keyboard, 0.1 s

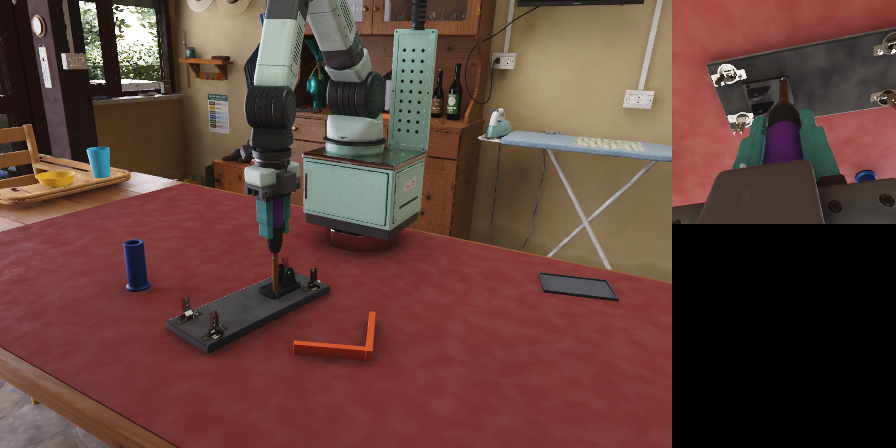R -109 316 876, 1 100 2, -65 2 -76, 30. Camera 1240, 1 33 94, 100 -2 0

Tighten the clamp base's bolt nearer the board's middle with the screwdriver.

> f1 x29
